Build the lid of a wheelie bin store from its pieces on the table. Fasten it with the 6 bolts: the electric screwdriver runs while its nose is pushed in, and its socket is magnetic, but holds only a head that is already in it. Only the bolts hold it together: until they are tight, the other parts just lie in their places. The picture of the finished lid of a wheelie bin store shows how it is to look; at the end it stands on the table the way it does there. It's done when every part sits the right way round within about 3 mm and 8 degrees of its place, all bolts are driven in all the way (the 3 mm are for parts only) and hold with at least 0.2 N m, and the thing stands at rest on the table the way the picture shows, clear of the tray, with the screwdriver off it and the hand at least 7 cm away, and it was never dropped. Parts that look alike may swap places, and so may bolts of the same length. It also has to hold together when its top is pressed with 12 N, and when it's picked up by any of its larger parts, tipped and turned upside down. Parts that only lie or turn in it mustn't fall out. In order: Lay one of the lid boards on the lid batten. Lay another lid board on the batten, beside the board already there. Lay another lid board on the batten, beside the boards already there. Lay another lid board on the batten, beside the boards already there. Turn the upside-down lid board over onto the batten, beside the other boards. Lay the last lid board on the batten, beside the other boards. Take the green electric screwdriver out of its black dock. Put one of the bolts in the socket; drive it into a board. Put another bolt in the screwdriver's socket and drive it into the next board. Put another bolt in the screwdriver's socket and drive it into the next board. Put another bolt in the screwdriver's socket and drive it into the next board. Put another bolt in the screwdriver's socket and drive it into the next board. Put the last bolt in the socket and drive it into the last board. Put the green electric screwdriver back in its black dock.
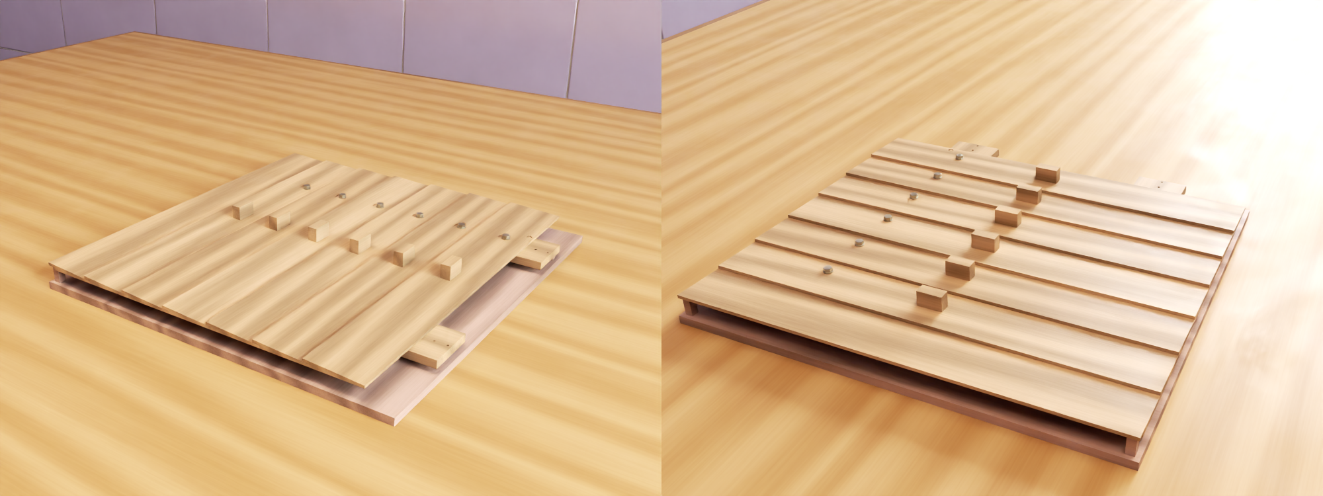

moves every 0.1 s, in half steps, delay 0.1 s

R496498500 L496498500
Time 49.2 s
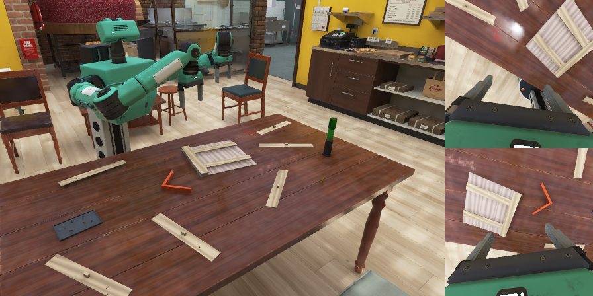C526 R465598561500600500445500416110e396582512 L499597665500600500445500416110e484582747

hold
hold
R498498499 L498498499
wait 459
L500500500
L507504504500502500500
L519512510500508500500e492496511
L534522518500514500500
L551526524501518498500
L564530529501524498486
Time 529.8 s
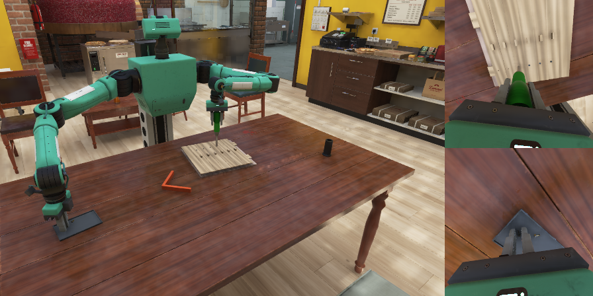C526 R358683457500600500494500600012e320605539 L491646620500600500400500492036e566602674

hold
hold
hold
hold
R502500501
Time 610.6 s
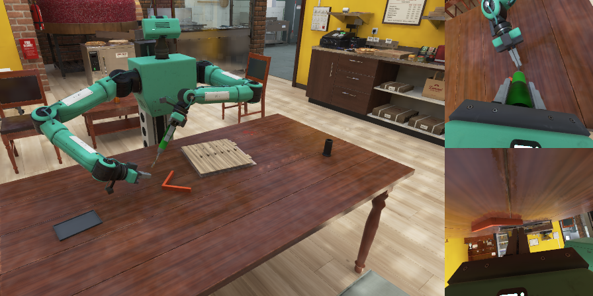C526 R419672530561550561429500571002e312612545 L436638547457579457473535590037e535603624

L494514495
L495508497
L496504500
L497500501
L497498501
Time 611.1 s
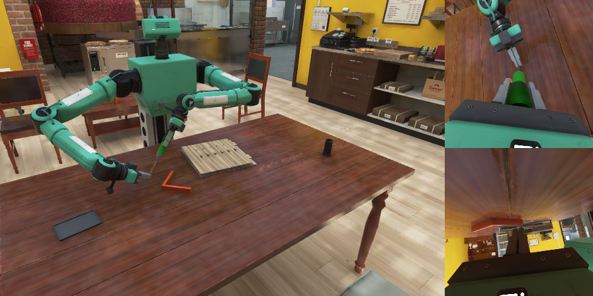C526 R419672530561550561429500571002e312612545 L434642546457579457473535590037e534604623

L496498498
R501496503497500501500 L496498498499498502500
R499496502495500506500 L498496499503494504500
R501494503490500511500 L498496499505486507500
R499494502482500518500 L498496499511476513500e495504497
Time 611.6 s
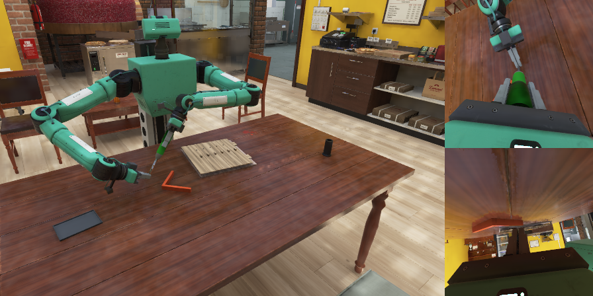C526 R419672530560554560429500571002e312611545 L434642545457579457470532590037e533605622

R499492502476500524500 L499496502518464518500
R499492502475500525500 L499498502526450527500
R499494502480498521500 L499500502532436535500
R499494502485498515500 L500500500538426540500
R501492503491500509500 L500500500543422543500e491532500
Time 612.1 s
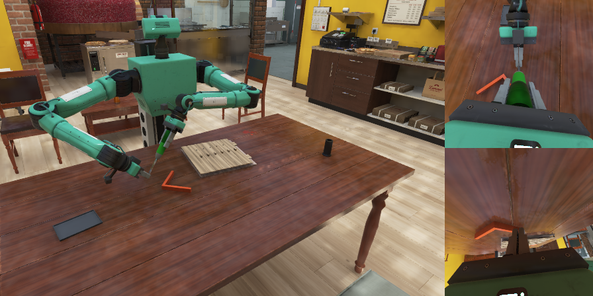C526 R418671529547574548429500570002e312606544 L434642545457579456431502572037e532610623

L500500500545420544500
L502498501542422540500
L501500503536434535500
L502500501525452525500
L501500503514474512500
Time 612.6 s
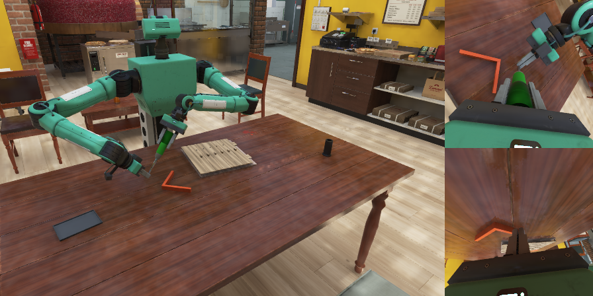C526 R418671529545577545429500571001e312606544 L434642545456579457411457511037e530618623

hold
L501500503
L502500501498500499500
R501496503
hold
